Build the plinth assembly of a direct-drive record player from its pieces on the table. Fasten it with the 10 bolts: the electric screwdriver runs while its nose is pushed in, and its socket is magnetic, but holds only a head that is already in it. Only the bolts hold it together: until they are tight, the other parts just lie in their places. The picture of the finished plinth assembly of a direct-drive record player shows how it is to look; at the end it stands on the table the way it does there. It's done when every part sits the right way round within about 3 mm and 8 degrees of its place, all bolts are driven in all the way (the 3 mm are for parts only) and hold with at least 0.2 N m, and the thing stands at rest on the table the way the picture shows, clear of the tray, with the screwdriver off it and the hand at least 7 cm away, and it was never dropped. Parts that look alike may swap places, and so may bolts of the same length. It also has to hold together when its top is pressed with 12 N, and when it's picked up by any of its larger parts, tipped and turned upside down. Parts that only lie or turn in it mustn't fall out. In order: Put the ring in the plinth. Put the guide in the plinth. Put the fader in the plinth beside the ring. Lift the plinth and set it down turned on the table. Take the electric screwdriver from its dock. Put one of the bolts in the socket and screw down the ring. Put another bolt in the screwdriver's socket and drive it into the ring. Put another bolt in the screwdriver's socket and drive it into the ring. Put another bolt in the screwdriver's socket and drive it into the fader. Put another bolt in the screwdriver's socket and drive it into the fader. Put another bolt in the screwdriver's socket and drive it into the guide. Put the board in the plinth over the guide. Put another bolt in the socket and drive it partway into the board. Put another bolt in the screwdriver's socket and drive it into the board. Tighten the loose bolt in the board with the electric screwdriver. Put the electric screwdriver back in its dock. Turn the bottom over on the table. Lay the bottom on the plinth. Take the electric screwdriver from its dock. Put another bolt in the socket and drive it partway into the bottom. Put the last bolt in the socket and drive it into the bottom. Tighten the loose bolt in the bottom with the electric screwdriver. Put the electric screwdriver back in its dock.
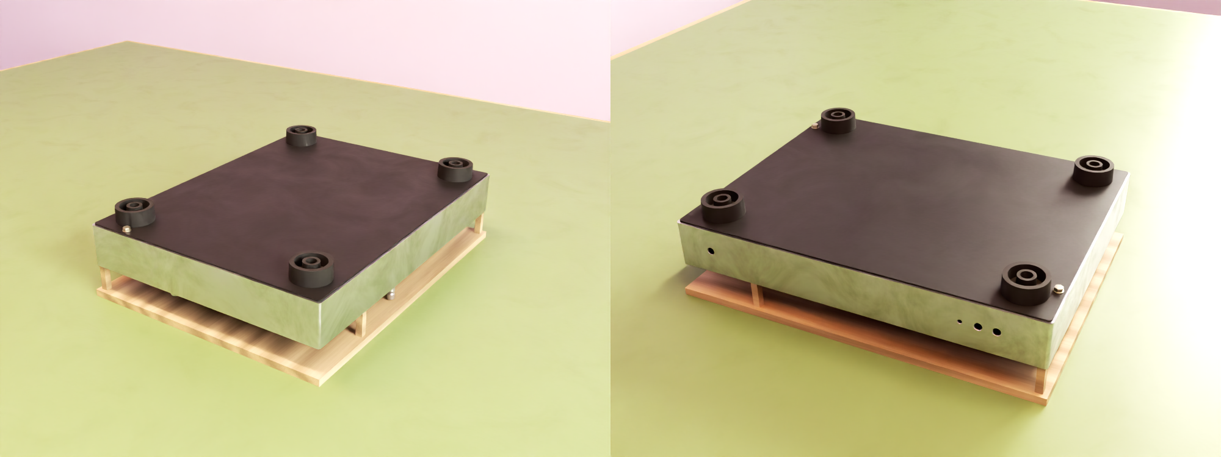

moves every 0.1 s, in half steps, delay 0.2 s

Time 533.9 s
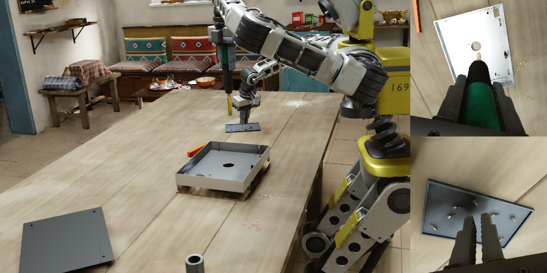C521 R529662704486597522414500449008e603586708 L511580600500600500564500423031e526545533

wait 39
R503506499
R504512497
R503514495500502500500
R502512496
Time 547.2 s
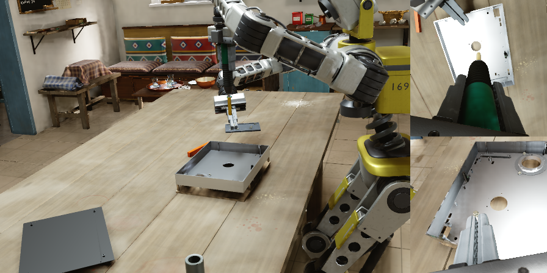C521 R514634616507553416400506495002e573598695 L511580600500600500564500423031e526544533

R498494490
R499500497498500499500
hold
hold
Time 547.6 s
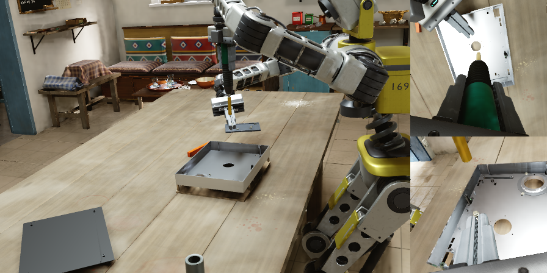C521 R513632611508548412400508496002e572599694 L511580600500600500564500423031e526544533

hold
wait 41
L501502507
L504510524
L506518538
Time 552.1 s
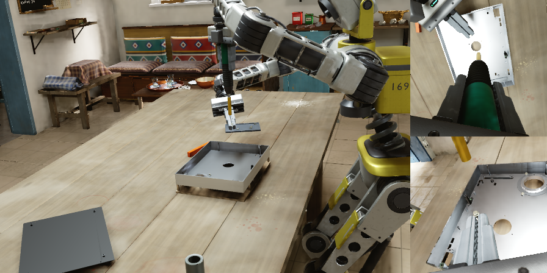C521 R513632611508547412400509496002e572599694 L511580600500600500564500423031e526544533

L507522546
L504524538
L503522521
L501518507
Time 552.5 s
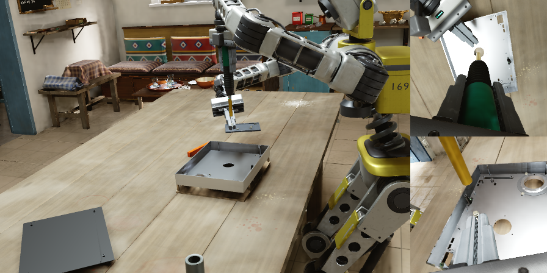C521 R513632611508547412400509496002e572599694 L512584607500600500564500423031e526546539

L502514501
L500510500
R500498500 L500504500
hold
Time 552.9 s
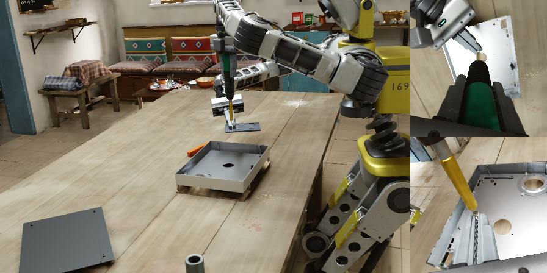C521 R513632611508547412400509496002e572599694 L513589610500600500564500423031e526548541

hold
hold
hold
hold
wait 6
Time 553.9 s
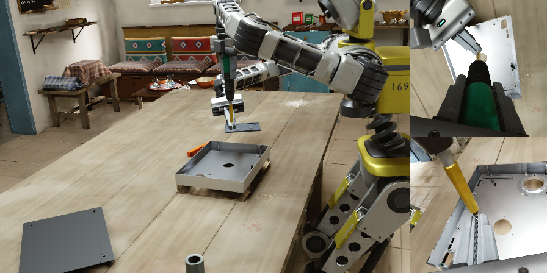C521 R513632611508547412400509496002e572599694 L513589610500600500564500423031e526548541

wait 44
L500500500
L500504500
L500504500
L500502500
L500502500
L501504498
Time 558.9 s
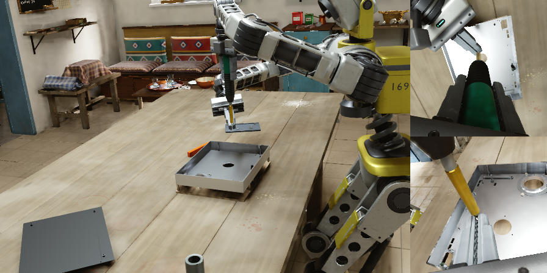C521 R513632611508547412400509496002e572599694 L513590610500600500564500423031e525549541

L501502498500488500500
L501500498500472500500
L502500501500464500500
L502498501500462500500
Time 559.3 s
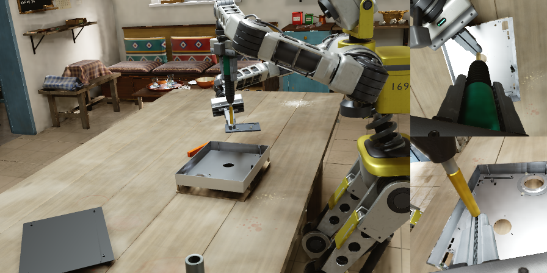C521 R513632611508548412400509496002e572599694 L513591610500600500569500427031e525549540

L502498501500462500500
L500498500500462500500
L500500500500462500500
L501500498500462500500
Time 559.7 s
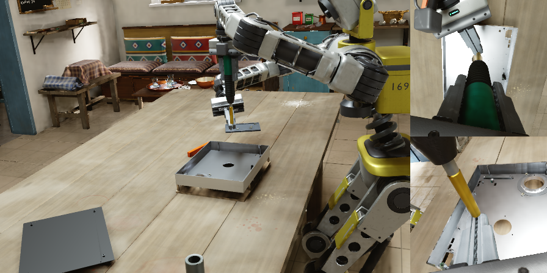C521 R513632611508547412400509496001e572599694 L513591610500600500588500453031e526548540

L501498498500462500500
L501498498500460500500
L500498500498460499500
L500498500498462499500e508488502
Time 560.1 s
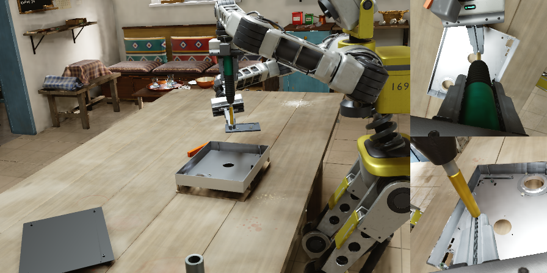C521 R513632611508547412400509496001e572599694 L513591610500600500598500481031e526546540

L500498500500462500500
L500498500500462500500
L500498500500462500500
L500498500500462500500
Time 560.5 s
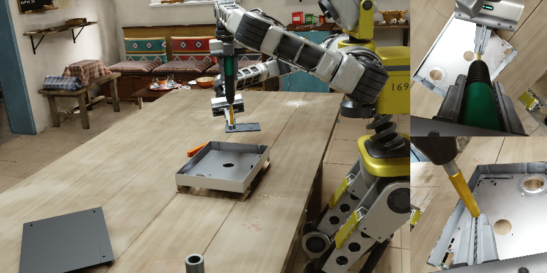C521 R513632611508547412400509496001e572599694 L513591610500600500599500510031e527545540

L500498500500462500500
L500500500500462500500
L500500500500462500500
L500500500500462500500
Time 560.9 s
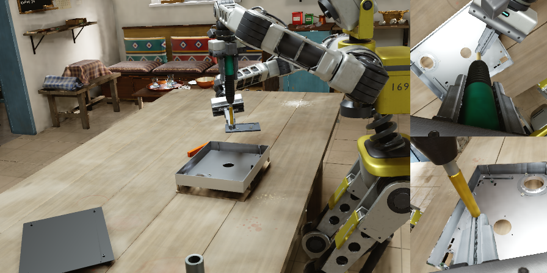C521 R513632611508547412400509496001e572599694 L513591610500600500592500538031e528543540

L500500500499474502500
L500500500499490502500
L500500500500498500500
hold
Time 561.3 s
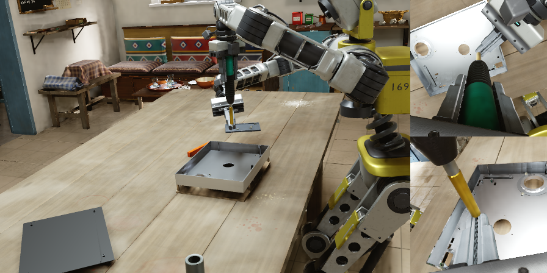C521 R513632611508548412400509496001e572599694 L513591610500600500583500555031e528542540

hold
hold
hold
hold
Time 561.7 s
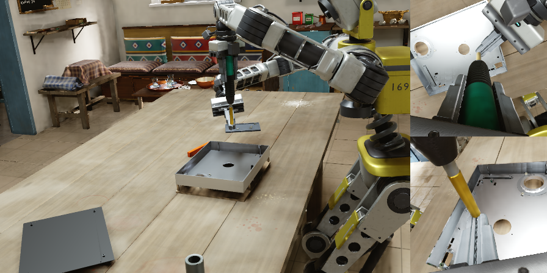C521 R513632611508548412400509496000e572599694 L513592610500600500583500555031e528543540

hold
hold
hold
hold
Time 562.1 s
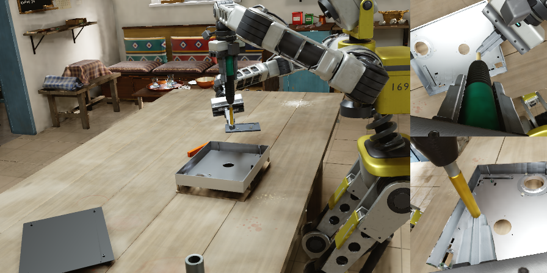C521 R513632611508548412400509496000e572599694 L513592610500600500583500555031e528543540

hold
hold
hold
hold
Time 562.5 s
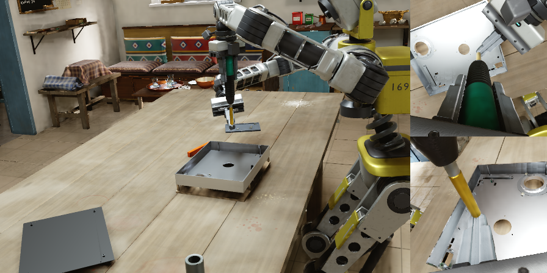C521 R513632611508547412400509496000e572599694 L513592610500600500583500555031e528543540

hold
hold
hold
hold
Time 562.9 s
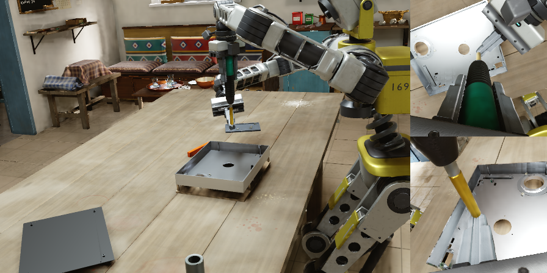C521 R513632611508547412400509496000e572599694 L513592610501600500583500555031e528543540

hold
hold
hold
hold
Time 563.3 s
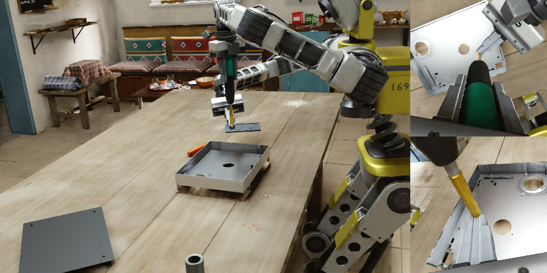C521 R513632611508547412400509496000e572599694 L513592610500600500583500555031e528543540

hold
hold
hold
hold
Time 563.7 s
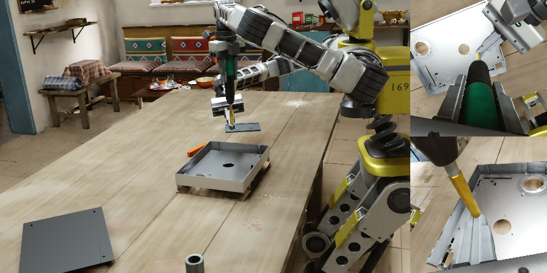C521 R513632611508547412400509496000e572599694 L513592610500600500583500555031e528543540

hold
hold
hold
hold
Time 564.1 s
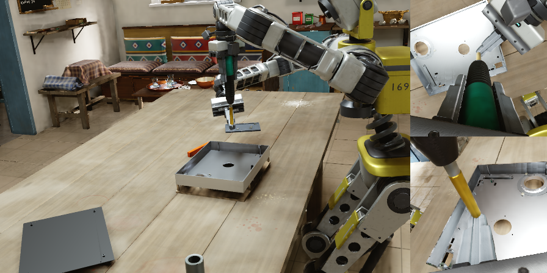C521 R513632611508548412400509496000e572599694 L513592610500600500583500555031e528543540

hold
hold
hold
hold
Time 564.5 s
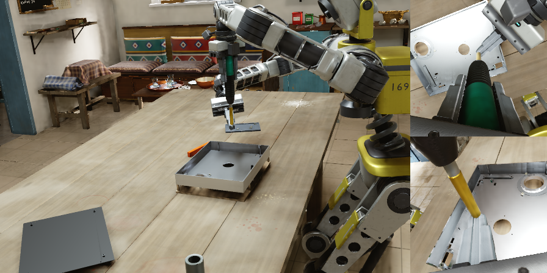C521 R513632611508547412400509496000e572599694 L513592610500600500583500555031e528543540

hold
hold
hold
hold
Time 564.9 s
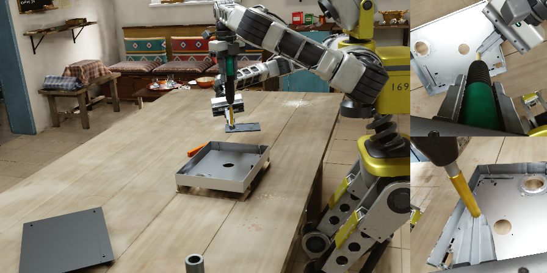C521 R513632611508547412400509496000e572599694 L513592610500600500583500555031e528543540

hold
hold
hold
hold
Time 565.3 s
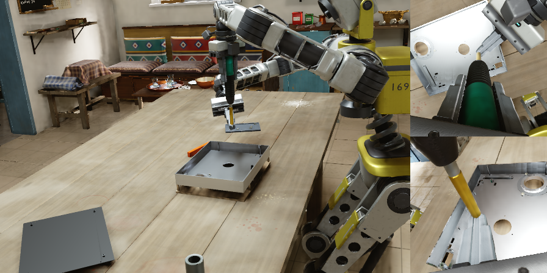C521 R513632611508547412400509496000e572599694 L513592610500600500583500555031e528543540

hold
hold
hold
hold
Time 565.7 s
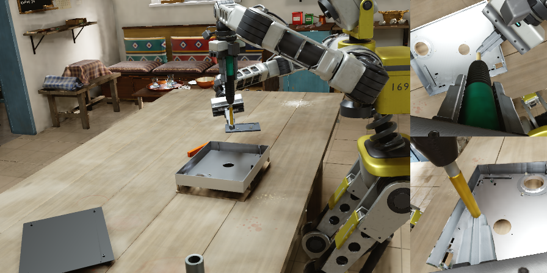C521 R513632611508548412400509496000e572599694 L513592610500600500583500555031e528543540

hold
hold
hold
hold
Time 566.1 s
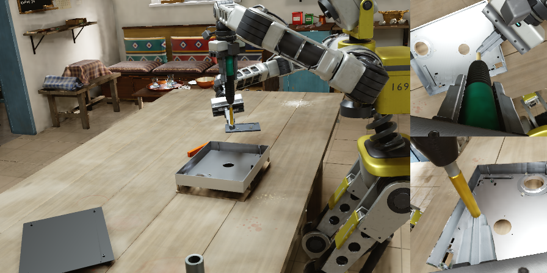C521 R513632611508547412400509496000e572599694 L513592610500600500583500555031e528543540

hold
hold
hold
hold
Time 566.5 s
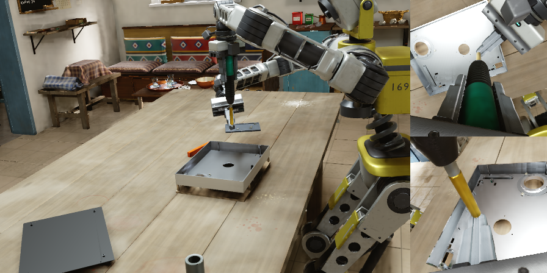C521 R513632611508547412400509496000e572599694 L513592610500600500583500555031e528543540

hold
hold
hold
hold
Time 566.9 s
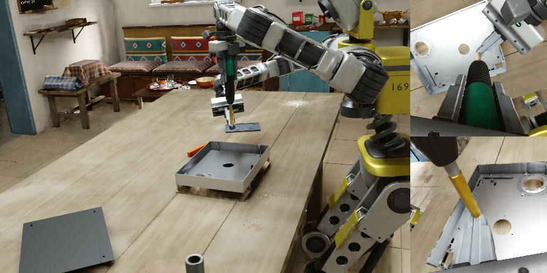C521 R513632611508547412400509496000e572599694 L513592610500600500583500555031e528543540

hold
hold
hold
hold
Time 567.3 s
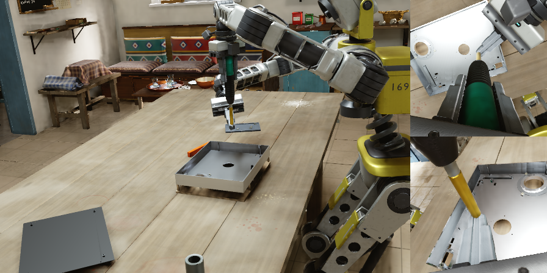C521 R513632611508547412400509496000e572599694 L513592610500600500583500555031e528542540

hold
hold
hold
hold
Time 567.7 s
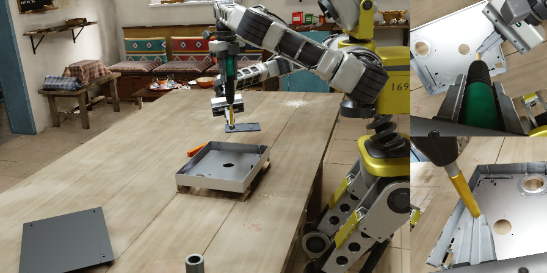C521 R513632611508547412400509496000e572599694 L513592610500600500583500555031e528543540

hold
hold
hold
hold
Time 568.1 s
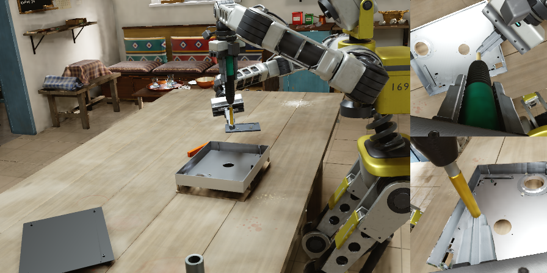C521 R513632611508547412400509496000e572599694 L513592610500600500583500555031e528543540

hold
hold
hold
hold
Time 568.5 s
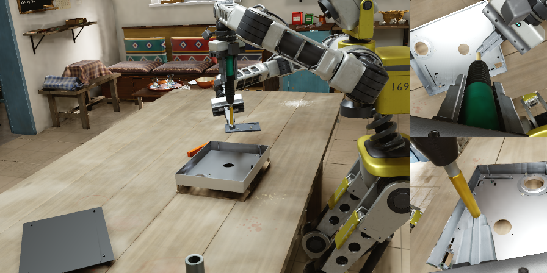C521 R513632611508547412400509496000e572599694 L513592610500600500583500555031e528543540

hold
hold
hold
hold
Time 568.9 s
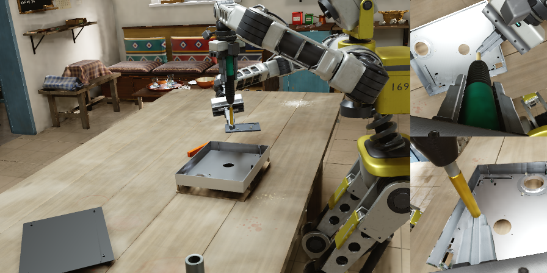C521 R513632611508548412400509496000e572599694 L513592610500600500583500555031e528543540

hold
hold
hold
hold
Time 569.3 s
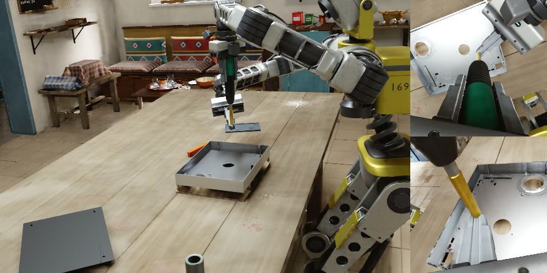C521 R513632611508548412400509496000e572599694 L513592610500600500583500555031e528543540

hold
hold
hold
hold
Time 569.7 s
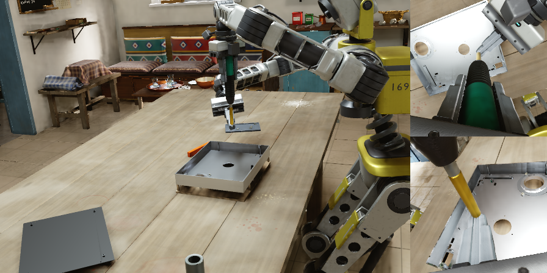C521 R513632611508548412400509496000e572599694 L513592610500600500583500555031e528543540

hold
hold
hold
hold
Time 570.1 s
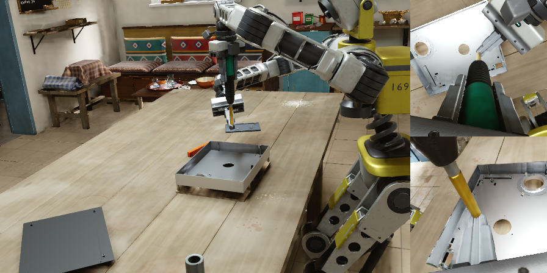C521 R513632611508548412400509496000e572599694 L513592610500600500583500555031e528543540

hold
hold
hold
hold
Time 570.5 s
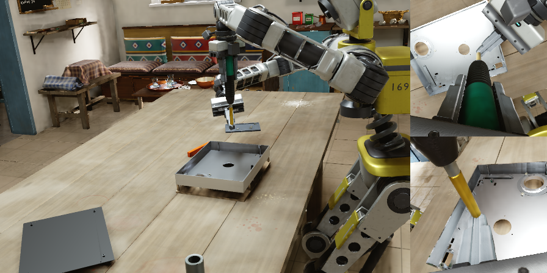C521 R513632611508547412400509496000e572599694 L513592610500600500583500555031e528543540

R500500500500500500514
R502500501500500500509
hold
hold
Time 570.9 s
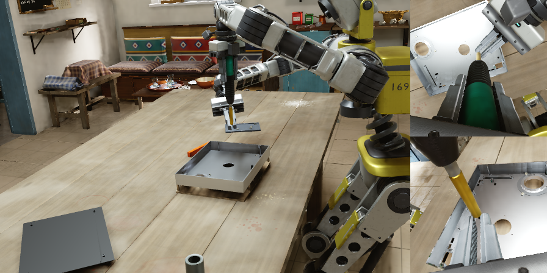C521 R513632611508548412400509496012e572599694 L513592610500600500583500555031e528543540

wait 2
R499500502 L501496498
R498500514 L501488494
R499500530502500501500 L501480485
R501508549510494507500 L500492458
